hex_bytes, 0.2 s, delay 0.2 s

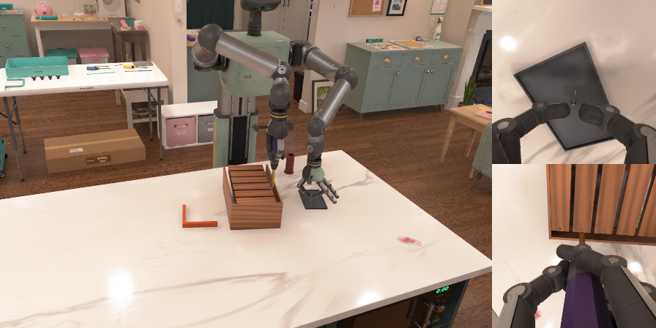R 149 693 1410, 2 100 -4, -27 5 96, 23, tips 0 -10 144, 23 -9 141, 0 31 146, -23 -9 141. L 329 940 1543, 6 100 -2, -92 6 39, 8, tips 0 14 128, 23 -102 129, 0 -12 130, -23 -102 129. Base. Camera 1729, 2 46 89, 100 -5 0

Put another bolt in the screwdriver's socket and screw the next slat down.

804800827800800800EF1800800800800800800800800800800800800800800800800800800EFA800800800800800800800800800800800800800800800
